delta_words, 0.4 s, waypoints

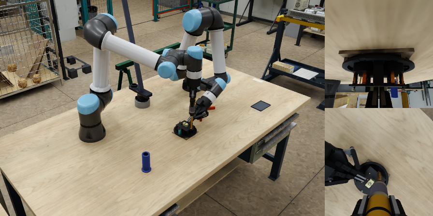R 159 843 1448, 1 100 1, -12 1 -99, 30. L 164 997 1512, -63 52 -57, 67 0 -74, 2. Camera 1067, 0 52 85, 100 0 0

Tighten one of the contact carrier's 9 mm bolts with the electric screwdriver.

R right 1 down 2 away 2 close 30 L down 2 tipaway 0 open 2
